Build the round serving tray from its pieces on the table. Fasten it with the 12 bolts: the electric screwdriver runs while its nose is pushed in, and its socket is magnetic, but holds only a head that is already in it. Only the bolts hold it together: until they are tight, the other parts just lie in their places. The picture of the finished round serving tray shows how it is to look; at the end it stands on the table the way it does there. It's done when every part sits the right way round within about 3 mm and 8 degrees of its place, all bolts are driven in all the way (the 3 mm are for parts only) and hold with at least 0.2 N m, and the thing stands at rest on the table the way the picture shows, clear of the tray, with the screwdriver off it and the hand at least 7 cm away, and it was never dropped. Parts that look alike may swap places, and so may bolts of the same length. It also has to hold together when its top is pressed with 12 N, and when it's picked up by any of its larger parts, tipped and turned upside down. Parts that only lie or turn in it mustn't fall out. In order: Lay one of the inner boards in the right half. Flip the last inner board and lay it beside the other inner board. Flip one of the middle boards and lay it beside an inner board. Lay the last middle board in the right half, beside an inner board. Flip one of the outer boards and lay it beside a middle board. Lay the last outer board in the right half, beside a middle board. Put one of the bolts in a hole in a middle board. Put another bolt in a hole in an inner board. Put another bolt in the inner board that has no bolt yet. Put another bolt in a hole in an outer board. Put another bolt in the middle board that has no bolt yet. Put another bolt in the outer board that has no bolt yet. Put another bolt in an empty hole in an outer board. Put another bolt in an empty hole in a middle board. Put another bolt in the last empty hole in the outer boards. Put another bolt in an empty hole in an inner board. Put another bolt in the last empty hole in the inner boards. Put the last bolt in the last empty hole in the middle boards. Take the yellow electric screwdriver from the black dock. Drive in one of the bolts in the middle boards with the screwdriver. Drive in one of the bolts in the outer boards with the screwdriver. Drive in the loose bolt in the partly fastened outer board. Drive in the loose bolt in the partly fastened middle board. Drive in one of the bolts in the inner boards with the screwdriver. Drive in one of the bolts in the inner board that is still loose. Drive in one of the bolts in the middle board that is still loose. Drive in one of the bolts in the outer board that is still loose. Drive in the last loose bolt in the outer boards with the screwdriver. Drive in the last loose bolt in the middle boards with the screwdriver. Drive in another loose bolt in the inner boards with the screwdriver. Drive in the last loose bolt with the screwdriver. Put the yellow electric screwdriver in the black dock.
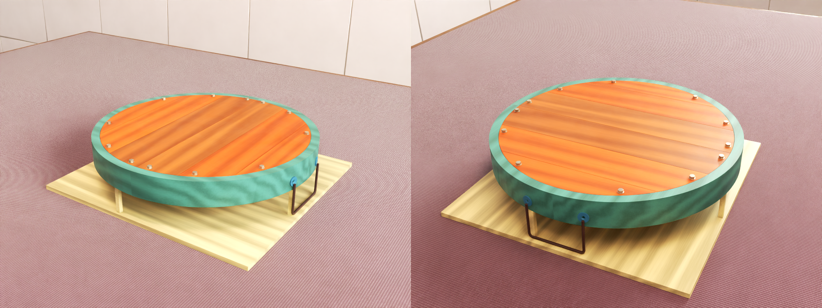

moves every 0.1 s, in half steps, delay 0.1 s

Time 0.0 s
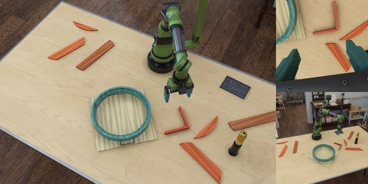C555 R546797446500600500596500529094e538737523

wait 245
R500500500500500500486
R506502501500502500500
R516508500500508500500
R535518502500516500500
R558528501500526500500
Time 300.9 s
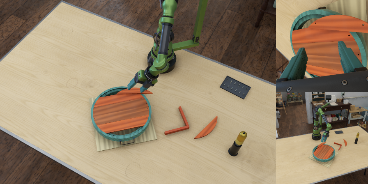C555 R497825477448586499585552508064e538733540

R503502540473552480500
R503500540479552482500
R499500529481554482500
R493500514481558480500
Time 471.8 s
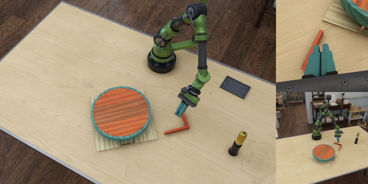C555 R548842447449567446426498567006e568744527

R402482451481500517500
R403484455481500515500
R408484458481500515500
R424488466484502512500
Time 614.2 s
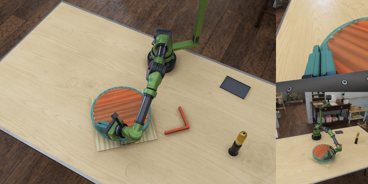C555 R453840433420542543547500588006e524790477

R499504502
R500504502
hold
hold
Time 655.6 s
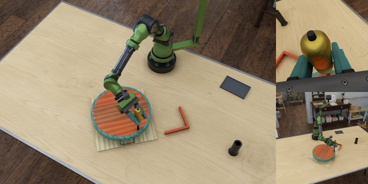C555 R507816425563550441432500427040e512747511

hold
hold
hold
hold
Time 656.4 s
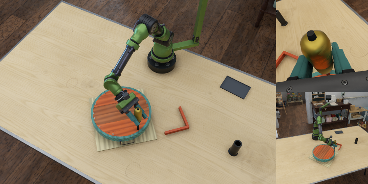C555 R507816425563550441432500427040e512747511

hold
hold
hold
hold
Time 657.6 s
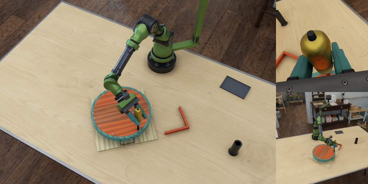C555 R507816425563550441432500427040e512747511

hold
hold
hold
hold
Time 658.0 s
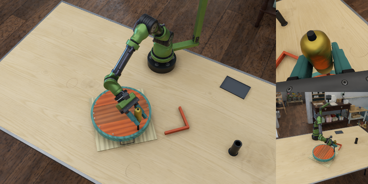C555 R507816425563550441432500427040e512747511

hold
hold
hold
hold
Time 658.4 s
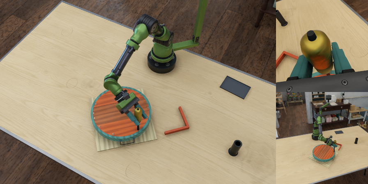C555 R507816425563550441432500427040e512747511

hold
hold
hold
hold
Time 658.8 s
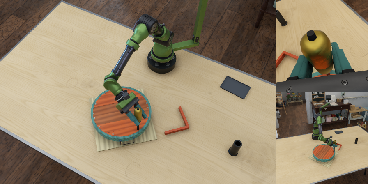C555 R507816425563550441432500427040e512747511

hold
hold
hold
hold
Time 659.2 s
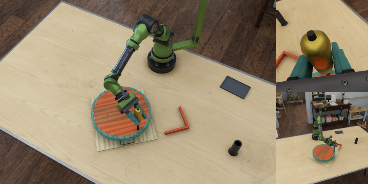C555 R507816425563550441432500427040e512747511

hold
hold
hold
hold
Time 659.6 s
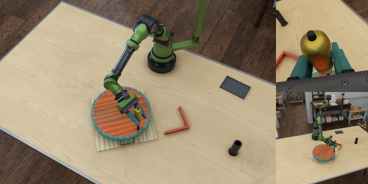C555 R507816425563550441432500427040e512747511

hold
hold
hold
hold
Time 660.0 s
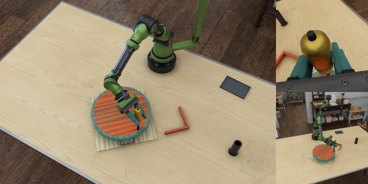C555 R507816425563550441432500427040e512747511

hold
hold
hold
hold
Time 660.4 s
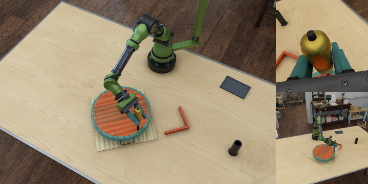C555 R507816425563550441432500427040e512747511

hold
hold
R500496500
R500484498
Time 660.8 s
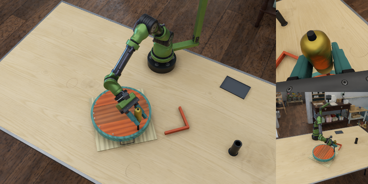C555 R507816425563550441432500427040e512747511

R489476496
R471464492
R442476489
R418488484
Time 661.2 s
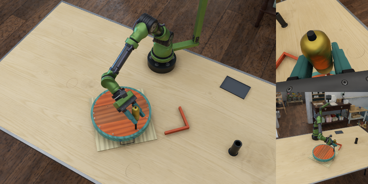C555 R503810423563550441432500427040e512747512

R403494482
R403496480
R418498482
R437500484
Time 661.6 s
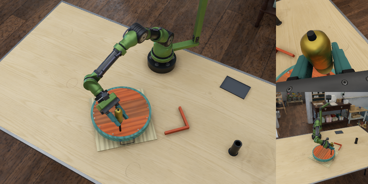C555 R482810419563551441432500427040e499759505

R464506488e481532482
R486516493
R500516498
R500512500
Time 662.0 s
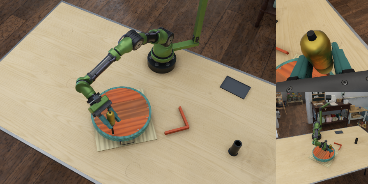C555 R477812417563550441432500427040e496764502

R500508500
R500508500
R500508500
R500506502
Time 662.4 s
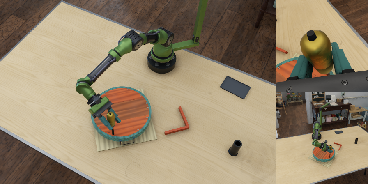C555 R477814417563550441432500427040e496765502

R500510500
R500510500
R500510500
R500510500
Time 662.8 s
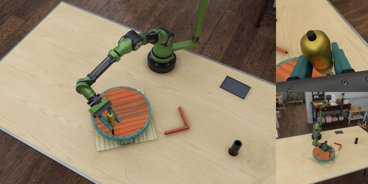C555 R477814417563550441432500427040e496765502

R500512500
hold
hold
hold
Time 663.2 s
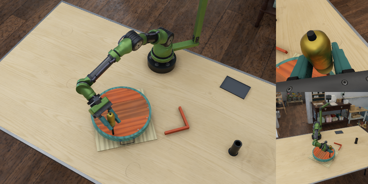C555 R477814417563550441432500427040e496765502

hold
R502510500
hold
R502512500
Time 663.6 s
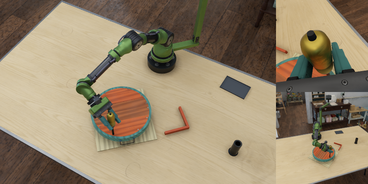C555 R477815417563550441432500427040e496765502

hold
hold
hold
hold
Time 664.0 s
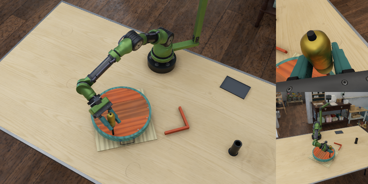C555 R477815417563550441432500427040e496765502

hold
hold
hold
R500510500
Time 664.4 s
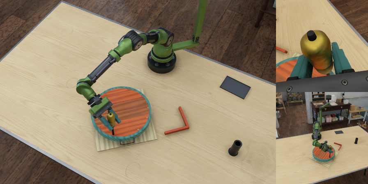C555 R477815417563550441432500427040e496765502

hold
hold
hold
R500510500
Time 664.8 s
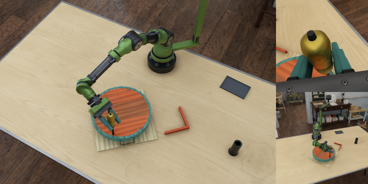C555 R477815417563550441432500427040e496765502

hold
hold
R500510500
hold
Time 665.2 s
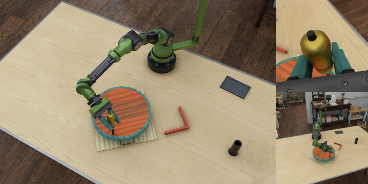C555 R477815417563550441432500427040e496765502

R500510498
hold
hold
R500510500
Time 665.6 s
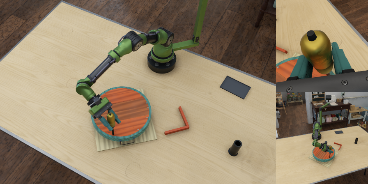C555 R477815417563550441432500427040e496765502

hold
R500510500
hold
hold
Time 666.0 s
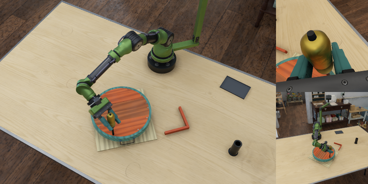C555 R477815417563550441432500427040e496765502

R500510500
hold
hold
hold
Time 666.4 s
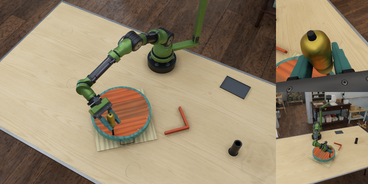C555 R477815417563550441432500427040e496765502

R500510500
hold
hold
hold
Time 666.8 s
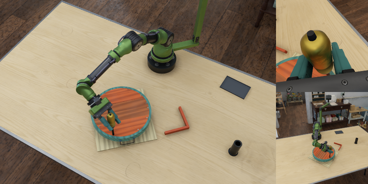C555 R477816417563550441432500427040e496765502

hold
hold
hold
hold
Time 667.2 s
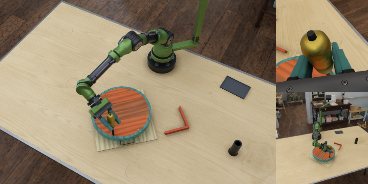C555 R477816417563550441432500427040e496765502

hold
hold
hold
hold
